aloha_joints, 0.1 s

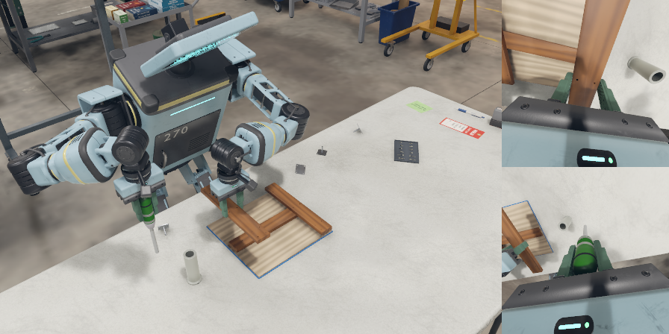R joints 128 60 -79 103 -79 110 -134, 471 -340 332, 0 0 -100, 0 -100 0, 31. L joints 106 1 -79 87 79 -100 83, 453 -71 173, 0 0 -100, -1 -100 0, 46. Torso joints 414. Base. Camera 1342 -639 1122, -65 47 -60, 61 79 -4
[1.849, 0.018, -1.383, 1.513, 1.382, -1.742, 1.451, 0.42, 2.230, 1.044, -1.371, 1.800, -1.375, 1.912, -2.343, 0.28, 0.414, 0.000, 0.000, 0.000]

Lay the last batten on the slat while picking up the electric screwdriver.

[1.849, 0.020, -1.382, 1.515, 1.383, -1.742, 1.452, 0.33, 2.231, 1.043, -1.370, 1.800, -1.374, 1.914, -2.341, 0.00, 0.414, 0.002, -0.027, 0.000]
